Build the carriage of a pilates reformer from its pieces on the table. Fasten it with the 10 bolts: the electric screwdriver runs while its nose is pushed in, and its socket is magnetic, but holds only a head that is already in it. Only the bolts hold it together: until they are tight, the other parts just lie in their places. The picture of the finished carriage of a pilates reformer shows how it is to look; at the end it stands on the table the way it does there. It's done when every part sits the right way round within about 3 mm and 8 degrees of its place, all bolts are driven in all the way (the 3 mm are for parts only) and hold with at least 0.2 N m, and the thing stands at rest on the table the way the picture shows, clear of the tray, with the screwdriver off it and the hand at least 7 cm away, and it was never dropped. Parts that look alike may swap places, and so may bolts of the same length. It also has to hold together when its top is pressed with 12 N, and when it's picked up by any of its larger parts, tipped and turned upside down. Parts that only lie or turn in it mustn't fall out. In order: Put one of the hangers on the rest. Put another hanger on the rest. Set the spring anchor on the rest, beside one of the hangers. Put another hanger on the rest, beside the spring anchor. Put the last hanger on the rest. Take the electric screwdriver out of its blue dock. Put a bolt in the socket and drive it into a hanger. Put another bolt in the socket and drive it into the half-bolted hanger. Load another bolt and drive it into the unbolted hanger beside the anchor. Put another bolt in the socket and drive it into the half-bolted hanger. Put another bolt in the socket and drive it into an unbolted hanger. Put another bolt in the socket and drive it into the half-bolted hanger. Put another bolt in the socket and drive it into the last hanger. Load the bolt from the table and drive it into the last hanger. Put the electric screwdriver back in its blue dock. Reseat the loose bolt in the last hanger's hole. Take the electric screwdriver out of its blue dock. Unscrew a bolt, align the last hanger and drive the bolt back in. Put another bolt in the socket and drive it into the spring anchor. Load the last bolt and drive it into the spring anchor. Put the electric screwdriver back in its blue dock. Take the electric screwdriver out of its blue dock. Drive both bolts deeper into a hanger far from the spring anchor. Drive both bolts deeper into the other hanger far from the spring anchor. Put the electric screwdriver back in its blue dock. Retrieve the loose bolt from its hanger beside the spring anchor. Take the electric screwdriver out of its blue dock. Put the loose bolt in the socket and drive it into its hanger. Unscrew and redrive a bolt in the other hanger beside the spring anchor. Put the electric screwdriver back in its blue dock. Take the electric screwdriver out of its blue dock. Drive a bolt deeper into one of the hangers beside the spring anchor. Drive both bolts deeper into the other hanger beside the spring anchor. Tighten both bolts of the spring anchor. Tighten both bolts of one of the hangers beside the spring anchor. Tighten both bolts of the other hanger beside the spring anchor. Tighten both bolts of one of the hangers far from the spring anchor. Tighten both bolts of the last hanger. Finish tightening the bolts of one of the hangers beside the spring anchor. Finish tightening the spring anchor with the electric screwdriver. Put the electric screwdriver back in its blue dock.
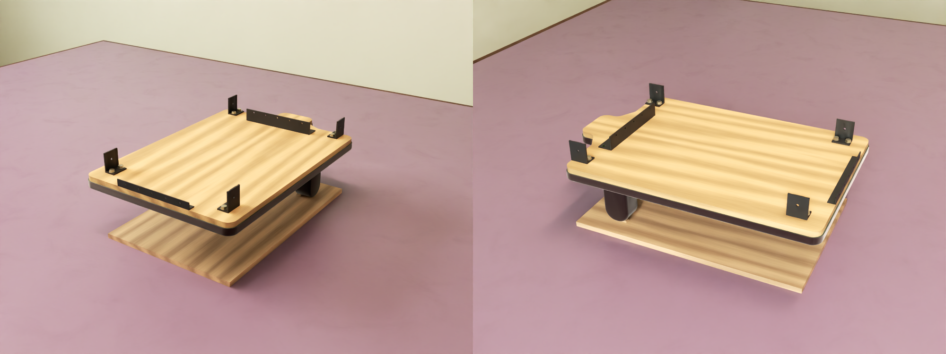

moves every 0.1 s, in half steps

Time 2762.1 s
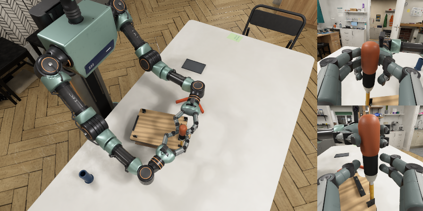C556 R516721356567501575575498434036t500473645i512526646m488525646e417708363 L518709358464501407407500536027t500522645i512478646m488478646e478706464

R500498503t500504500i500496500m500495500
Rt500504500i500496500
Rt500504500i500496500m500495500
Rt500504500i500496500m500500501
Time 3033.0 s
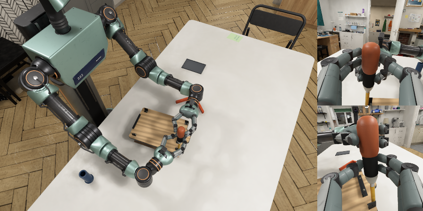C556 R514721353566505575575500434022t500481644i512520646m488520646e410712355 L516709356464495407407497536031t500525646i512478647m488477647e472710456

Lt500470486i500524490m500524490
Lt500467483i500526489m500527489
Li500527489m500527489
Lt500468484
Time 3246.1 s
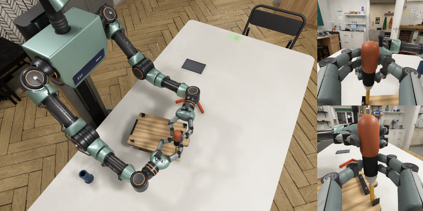C556 R510721349566504575575497434022t500481644i512520646m488520646e407713352 L512710352464497407407501536028t500522645i512477646m488477646e469711454

hold
hold
hold
R498500504 L498500501
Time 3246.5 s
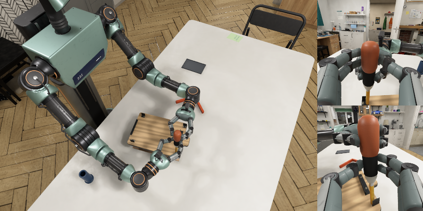C556 R510721349566504575575497434022t500481644i512520646m488520646e407713352 L512710352464497407407501536028t500522645i512477646m488477646e469711454

R498502504 L498502501
R500506503 L498506501
R500510503 L498508501
hold
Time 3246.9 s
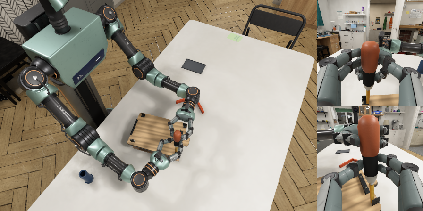C556 R510722349566503575575497434022t500481644i512520647m488520646e408712352 L512711352464497407407501536028t500522645i512477645m488478645e469711454

hold
R500504503 Lt500468483
L498502501
hold
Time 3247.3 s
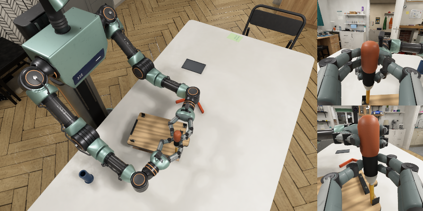C556 R510722349566503575575496434022t500481644i512520646m488520646e408712352 L512711352464497407407501536028t500522644i512477646m488477646e469711454

Rt500530485
Lt500469484
R498500501 L497500500
R498496501 L498494501
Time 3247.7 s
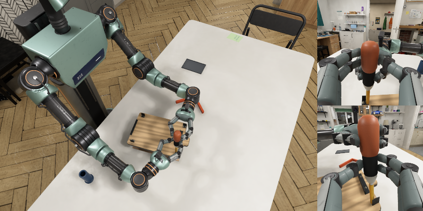C556 R510722349566504575575497434023t500480645i512520646m488520646e408712352 L512711352464497407407501536028t500522644i512477646m488477646e469711454

R498494501 L498494501
R497494502 L498494501i500525490
L497496502
hold
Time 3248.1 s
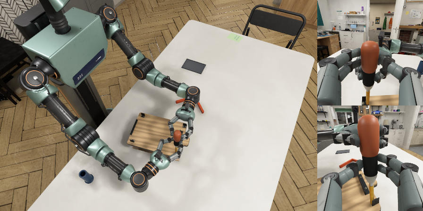C556 R510721349566504575575497434023t500480645i512520646m488520646e407713352 L512710352464497407407501536028t500522644i512477646m488477646e469711454

hold
R498498501
hold
hold
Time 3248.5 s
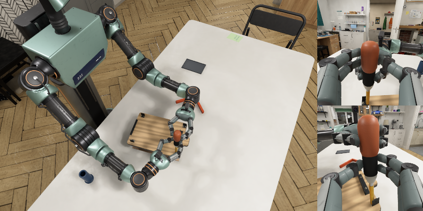C556 R510721349566504575575497434023t500480645i512520646m488520646e407713352 L512710352464497407407501536028t500522644i512477646m488477646e469711454

hold
R498498501500498500500t500519492i500482493m500483494 L498498501500498500500
R500498500500492500500t500503499i500497499m500497499 L497498502500492500500
R498496501500488500500t500499500i500501500m500501500 L497498502500488500500
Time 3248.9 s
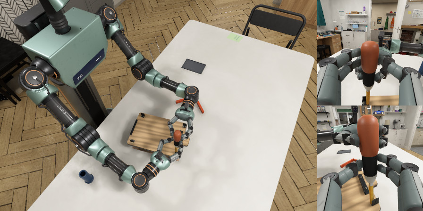C556 R510721348564504577577497436025t500478645i512520646m488520646e409711351 L512710352467498405405501533028t500521644i512477646m488477646e467712454

Rt500498500i500503500m500503500 L497496502
R498496504t500498500i500503500m500504500
R498496504t500494500i500506500m500506500
R498494504t500493500i500508500m500507500 L500494503
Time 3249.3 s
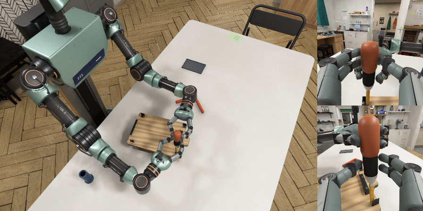C556 R510721349562504578579497438034t500474645i512525647m488525646e411708351 L512710352470498405405501530027t500521644i512477646m488477646e465714455

R498494504t500494500i500506500
R498494504 L498492501
R497494502t500498500
R497492502 L496490501t500470485
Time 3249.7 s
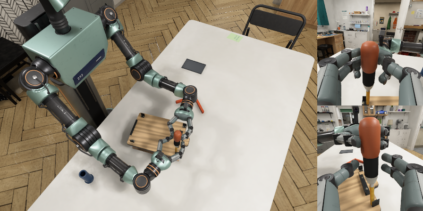C556 R510721349562504578579497438043t500469645i512530647m488529646e410709351 L512710352469498405405500531028t500521644i512477646m488477646e465714455

R497492502 L497488502
R498492504 L497488502
R498492504500504500500 L500492503499504498500m500525490
R497490502500506500500 L500492503499506498500
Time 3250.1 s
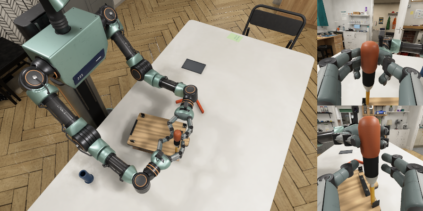C556 R510719349563504577577497437044t500469645i512530647m488530646e410710351 L512708352468497405405501532028t500521644i512477646m488477646e466714454

R497492502500508500500 L501490504500508500500
R497492502500508500500 L498490504500508500500
hold
hold
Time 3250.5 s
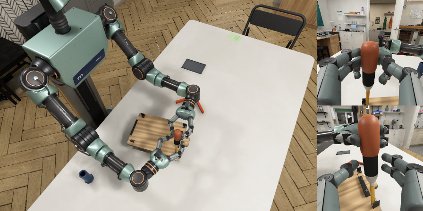C556 R510719349566504575575497434044t500469645i512530647m488530646e407713352 L512707352464498407407501536028t500521644i512477646m488477646e469711454

R498496504 L500496503
hold
hold
hold
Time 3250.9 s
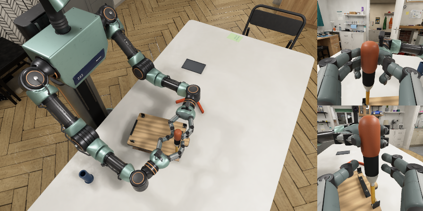C556 R510719349566504575575497434044t500469645i512530647m488530646e407713352 L512707352464498407407501536028t500521644i512477646m488477646e469711454

hold
hold
hold
hold
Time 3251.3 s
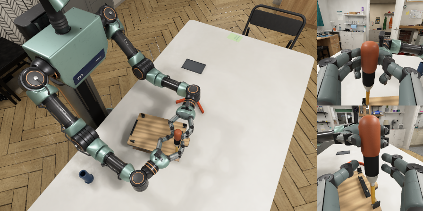C556 R510719349566504575575497434044t500469645i512530647m488530646e407713352 L512707352464498407407501536028t500521644i512477646m488477646e469711454

hold
hold
hold
Li500526489
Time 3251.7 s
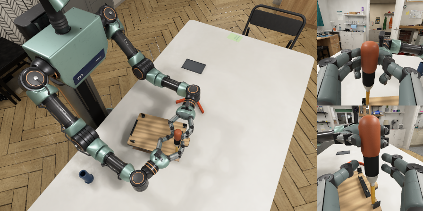C556 R510719349566504575575497434044t500469645i512530647m488530646e407713352 L512707352464498407407501536028t500521644i512477646m488477646e469711454

hold
hold
hold
hold
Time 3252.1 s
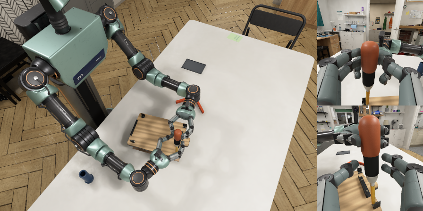C556 R510719349566504575575497434044t500469645i512530647m488530646e407713352 L512707352464498407407501536028t500521644i512477646m488477646e469711454

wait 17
Lt500470486
hold
hold
hold
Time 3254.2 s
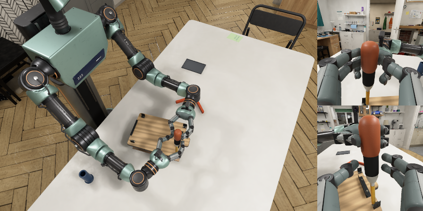C556 R510719349566504575575497434044t500469645i512530647m488530646e407713352 L512707352464498407407501536028t500521644i512477646m488477646e469711454

hold
hold
hold
hold
hold
hold
Lm500526490
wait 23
Rt500498500i500502500m500502500
R498492501t500494500i500506500m500506500 L497492502
R498486501499500498500 L497484500
R499478498 L500476497501500502500
R505472496502500499500 L504470495503500500500
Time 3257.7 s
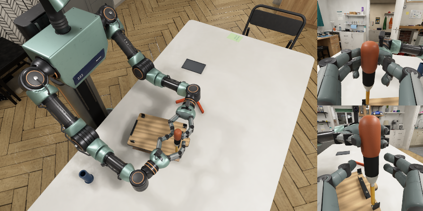C556 R510717349566504575575496434054t500464645i512535647m488535646e407713352 L512705351464498407407501536028t500521644i512477646m488477646e469710453

R510474493503500500500 L508476494504500499500
R511484492506500501500 L511482492507500500500t500471486
R510494493 L510492493
R506502495 L506498495503500500500
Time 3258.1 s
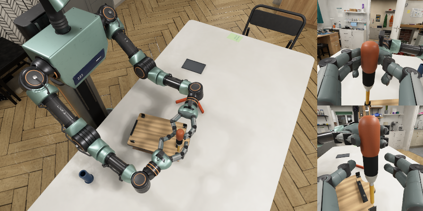C556 R512713346566502575575499434055t500463645i512535647m488535646e410709350 L514702349464501407407500536028t500521644i512477646m488477646e472706452

hold
L500498503502498499500
hold
R498498504 Lm500526489
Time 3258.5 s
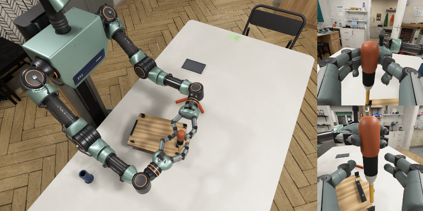C556 R513714346566502575575499434055t500463645i512535647m488535646e410708350 L515702349465503406406499535028t500521644i512477646m488477646e472706451

hold
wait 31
Li500527488
hold
Lt500471487
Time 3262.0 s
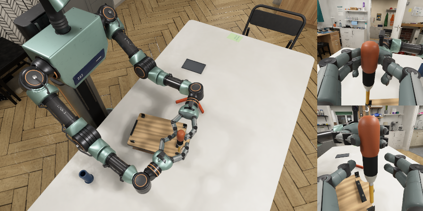C556 R513714346566502575575499434055t500463645i512535647m488535646e411708350 L515702349465503406406499535028t500522644i512477646m488477646e472706451

Li500526489
hold
Lt500470486
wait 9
Rt500501500i500499500m500499500
R497502502503500500500t500505500i500495500m500495500 L498500501
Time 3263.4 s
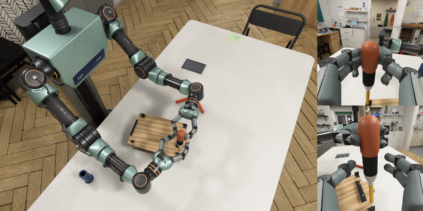C556 R513714346566502575575499434054t500464645i512535647m488535646e411708350 L515702349465503406406499535028t500522645i512477646m488477646e472706451

R498510501 L497508500
R499516498503500500500t500501500i500499500m500500501 L497516500
R498518501503500500500t500508499i500494499m500494500 L498520501
R497514502t500516496i500488497m500488497 L498514504
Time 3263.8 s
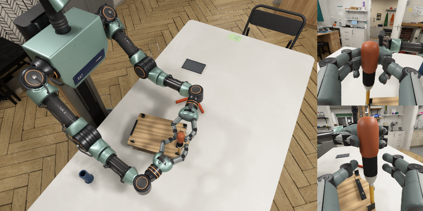C556 R513718346566500575575501434043t500470645i512530646m488530647e411707350 L515707348465503406406499535028t500522645i512477646m488477646e472706451

Rt500519495i500485497m500485497 L498504504
Rt500495501i500503501m500503500
Rt500489503m500508502
Rt500487503i500509502m500509502
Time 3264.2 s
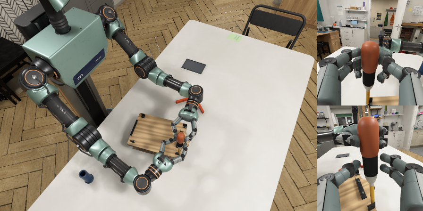C556 R513718346566500575575501434040t500471645i512528646m488528646e412707350 L515707348465503406406499535028t500522645i512477646m488477646e472706451

R497498502t500495501i500504501m500504501 Lm500525490
Rt500499500i500501500m500501500
Rt500501500
Rt500501500
Rt500501500
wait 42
R497500502 L497498502
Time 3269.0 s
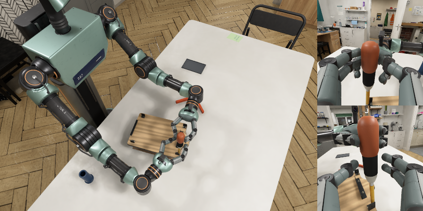C556 R513719345566500575575501434045t500469646i512530647m488530647e412707350 L515707348465503406406499535028t500522645i512477646m488477646e472706451

L497500500
R497500502498500501500 L497500500
R497500502 L497498500
R497502502 L497500502
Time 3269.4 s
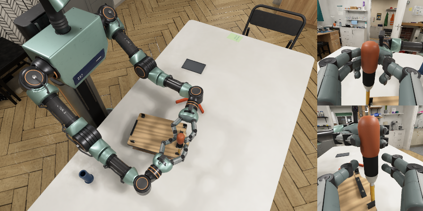C556 R513720345566501575575501434045t500469646i512530647m488530647e412707350 L515708348465503406406499535028t500522645i512477646m488477646e472705451

R497502502 L497502502
R497502502 L498504504
R498502504t500505500i500495500m500495500 L498502504
R498502504 L498500504
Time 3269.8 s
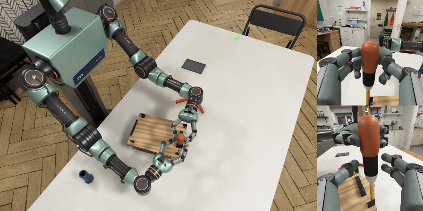C556 R513721345566501575575501434040t500471646i512528647m488528647e412706350 L515709348465503406406499535028t500522645i512477646m488477646e472705451

R498500504t500505500i500495500m500495500
Rt500505500i500495500m500495500 L498500504
Rt500505500i500495500m500495500
Rt500505500i500495500m500495500
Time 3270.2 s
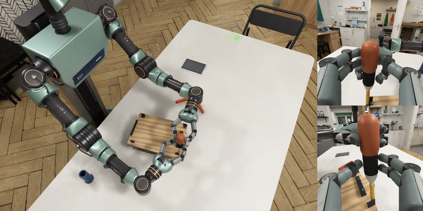C556 R513721345566501575575501434029t500477646i512523647m488523647e412706350 L515709348465503406406499535028t500522645i512477646m488477646e472705451

Rt500505500i500495500m500495500
Rt500505500i500499500m500499500
Rt500510496i500492497m500492497
Rt500522489i500482493m500482493
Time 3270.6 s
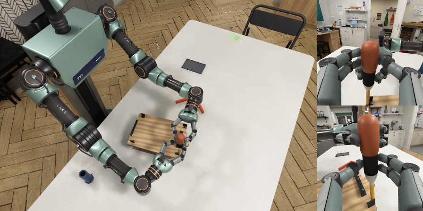C556 R513721345566501575575501434025t500480646i512521647m488521647e412706350 L515709348465503406406499535028t500522645i512477646m488477646e472705451

Rt500533481i500473488m500473488
Ri500473488
Rt500531483
hold
Rm500473489
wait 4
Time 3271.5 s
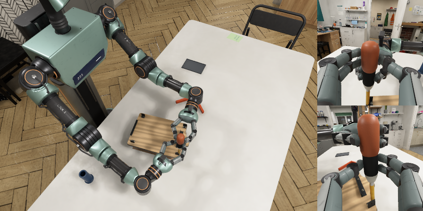C556 R513721346566501575575501434023t500481645i512520646m488520646e412706350 L515709348465503406406499535028t500522645i512477646m488477646e472705451

hold
hold
hold
hold
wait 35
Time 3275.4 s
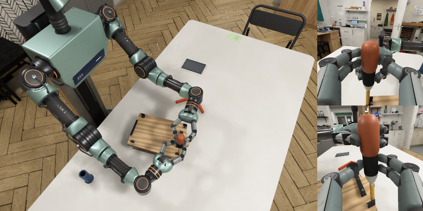C556 R513721346566501575575501434023t500481645i512520646m488520646e412706350 L515709348465503406406499535028t500522645i512477646m488477646e472705451

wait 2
R498500501t500531484 L497502502
R498504501 L498508504
R497508502 L498510504
R497510502 L500512503
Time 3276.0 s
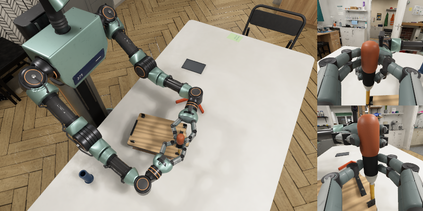C556 R513722346566501575575501434023t500481645i512520646m488520646e413706350 L515710348465502406406500535028t500522645i512477646m488477646e472705451

R497508500 L498512501
R497506500
Ri500473488m500473488 Lt500469485
Rt500530484 Li500524490m500523491
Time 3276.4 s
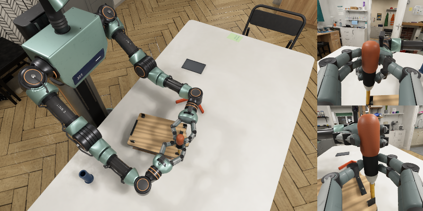C556 R513723345566500575575501434023t500481644i512521646m488521646e413705349 L515711348465502406406500535028t500523645i512478645m488478645e473705451

Lt500468484
hold
hold
hold
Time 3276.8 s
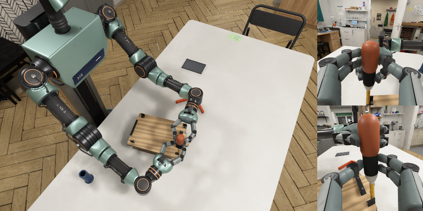C556 R513723346566501575575501434022t500481644i512520646m488520646e413705349 L515711348465502406406500535028t500523645i512478645m488478645e473705451

R498500501 L500502503
R498496501 L500498503
R498492501 L500494503
R496492501 L498494504
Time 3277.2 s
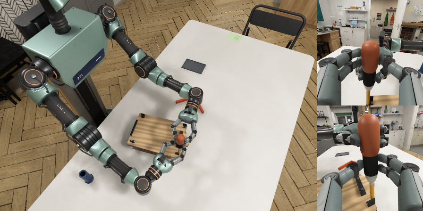C556 R513722346566501575575501434022t500481644i512520646m488520646e413706350 L515710348465502406406499535028t500523645i512478645m488478645e473705451

R496492501 L498494504
hold
hold
hold
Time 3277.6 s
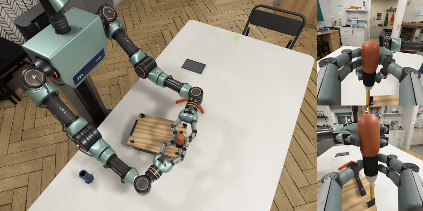C556 R513722346566501575575501434022t500481644i512520646m488520646e412706350 L515710348465503406406499535028t500523645i512478645m488478645e473705451

hold
hold
hold
hold
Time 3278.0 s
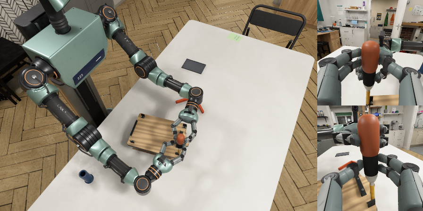C556 R513722345566501575575501434022t500481644i512520646m488521646e412706350 L515710348465503406406499535028t500523645i512478645m488478645e472705451

hold
R497500502 L498500504
R497502502 L498504504
R496506501 L498508504
